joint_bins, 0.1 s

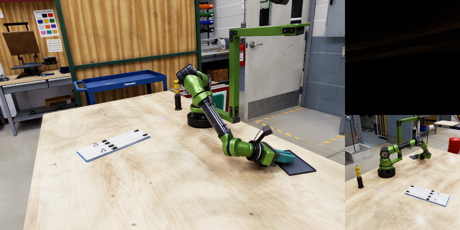R joints -46 69 36 85 28 65 29, -32 509 22, -90 27 -34, -29 -96 0, 13. Camera 621 1013 473, -38 -86 -33, -90 43 -8

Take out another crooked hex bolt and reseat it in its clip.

128 128 128 128 128 128 128 0
